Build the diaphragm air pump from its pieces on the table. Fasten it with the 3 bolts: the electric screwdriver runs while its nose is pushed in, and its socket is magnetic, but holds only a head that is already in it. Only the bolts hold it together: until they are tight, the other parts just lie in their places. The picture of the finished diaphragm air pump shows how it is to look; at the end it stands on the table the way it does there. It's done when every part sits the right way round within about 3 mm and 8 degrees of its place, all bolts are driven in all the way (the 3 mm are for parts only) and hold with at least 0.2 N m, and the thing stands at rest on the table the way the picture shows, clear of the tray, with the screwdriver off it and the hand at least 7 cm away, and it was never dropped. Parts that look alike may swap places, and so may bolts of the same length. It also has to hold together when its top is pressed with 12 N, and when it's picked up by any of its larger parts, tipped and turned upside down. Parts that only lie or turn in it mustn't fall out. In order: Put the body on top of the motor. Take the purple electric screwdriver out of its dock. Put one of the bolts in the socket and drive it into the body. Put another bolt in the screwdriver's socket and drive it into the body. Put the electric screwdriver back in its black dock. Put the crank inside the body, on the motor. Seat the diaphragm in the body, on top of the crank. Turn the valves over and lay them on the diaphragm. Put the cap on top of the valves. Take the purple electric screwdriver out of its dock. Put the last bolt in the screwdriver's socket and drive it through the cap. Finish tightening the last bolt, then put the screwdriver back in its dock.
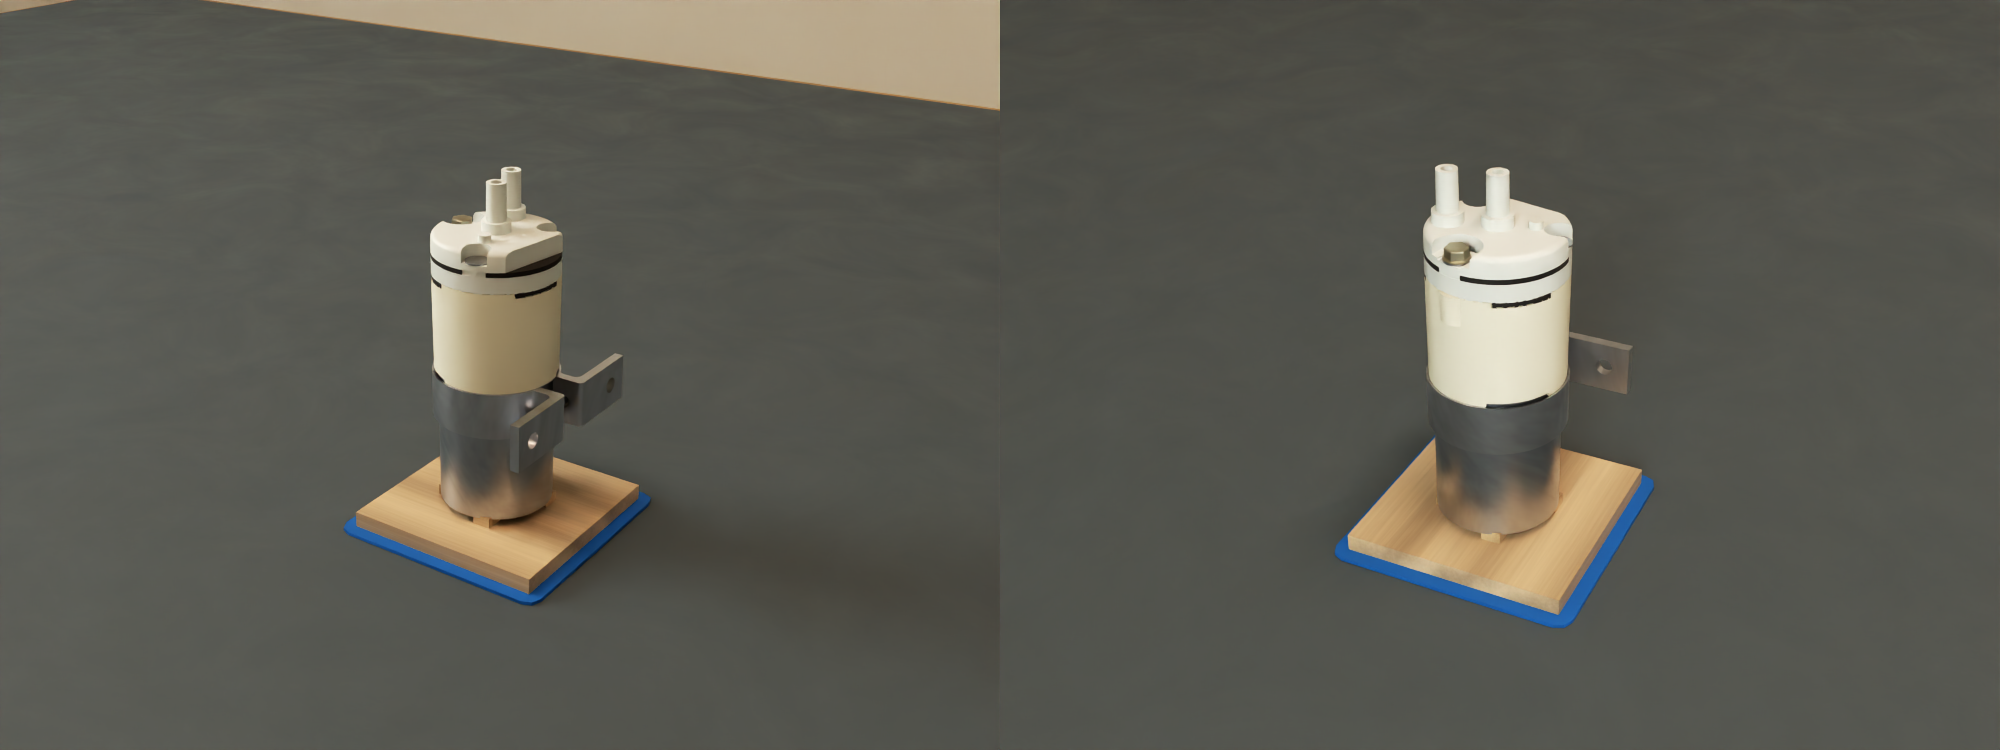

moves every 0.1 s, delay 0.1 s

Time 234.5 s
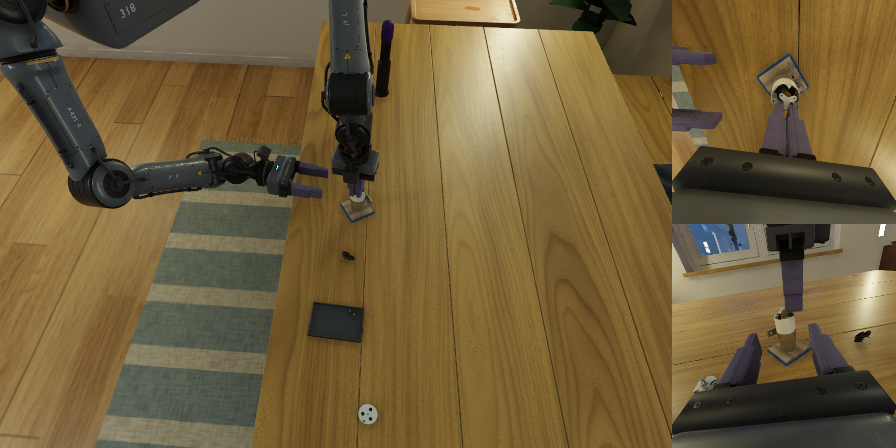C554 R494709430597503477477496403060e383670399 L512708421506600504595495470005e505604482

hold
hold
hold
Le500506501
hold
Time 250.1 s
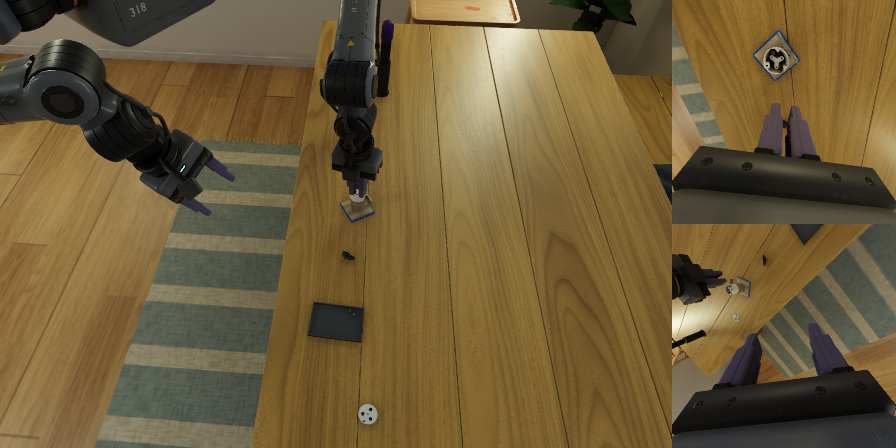C554 R448650374535591523442540429060e349589355 L512695409507600503591495459011e515596473

B508511475
hold
hold
hold
hold
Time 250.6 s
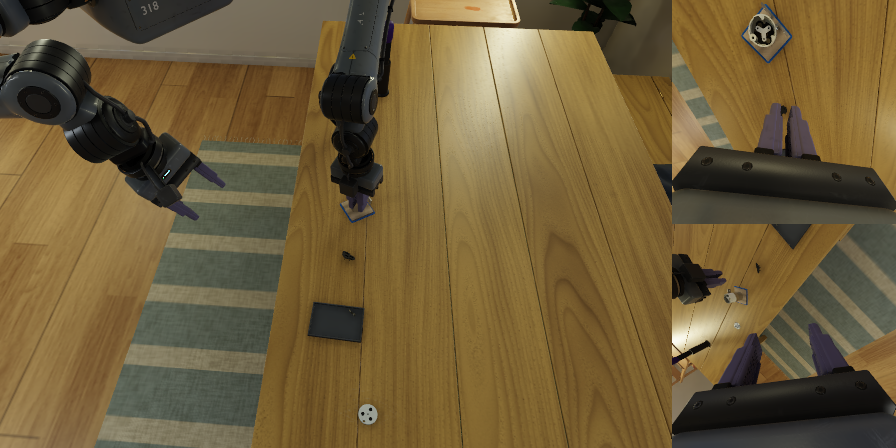C554 R444650372537591520436540434060e345589361 L512695401507600503587495451011e520596465

hold
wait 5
L500500500500500500539
L500501499500503501500
L500502499499507501500
L499504499499512502500
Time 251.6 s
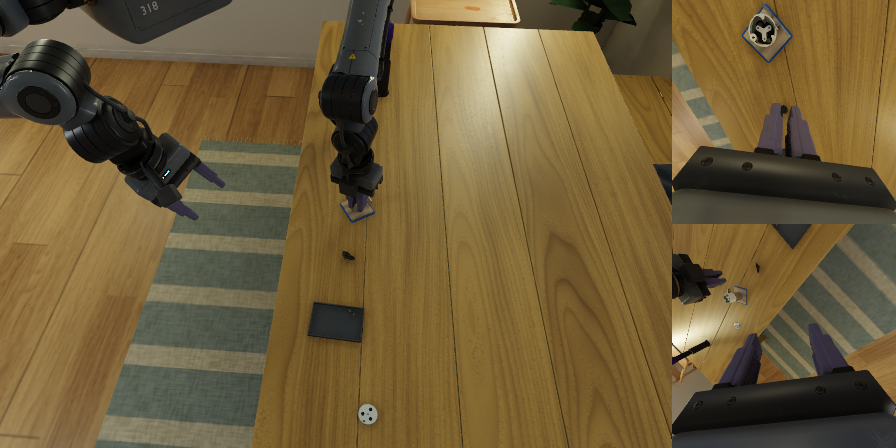C554 R444650372537591520436540434060e345589361 L512695401506600502585496448024e520596465

L499505499498516503500
L500505498497517503500
L500505498498517502500
L499505498498517502500
L499505498497518503500
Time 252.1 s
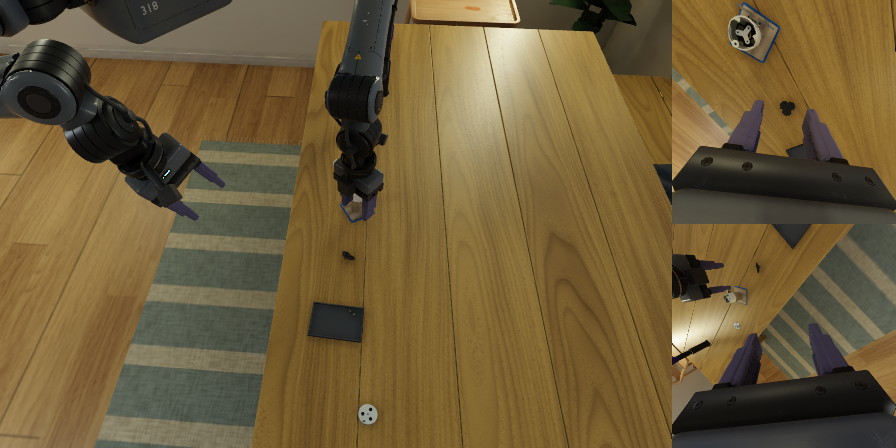C554 R444650372537591520436540434060e345589361 L511698400502600498569497427050e522597467

L500505499497518503500
L500505498496517502500
L500505498496517502500
L499505498496517501500e502497502
Re500500500 L499505498496517501500
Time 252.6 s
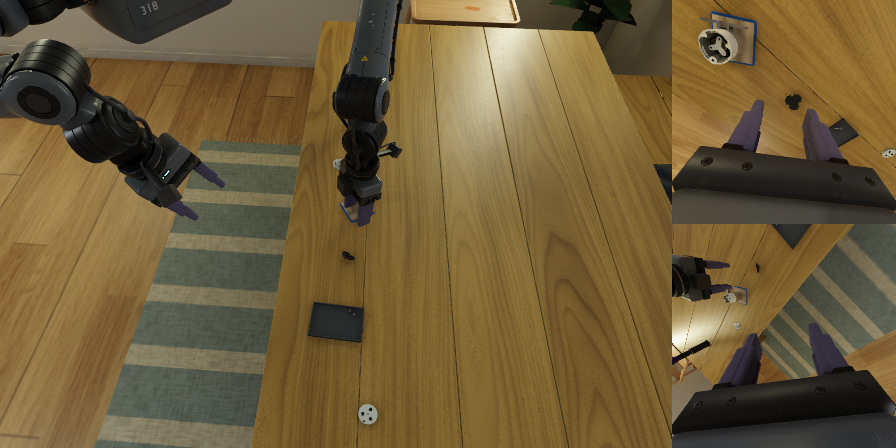C554 R444650372537591520436540434060e345589361 L511701399496600492541494409050e524597469

L499505497496518501500
L500505500496518501500
L500503497495517501500e502496503
Re500500500 L500505498496517501500
L499506498495517501500
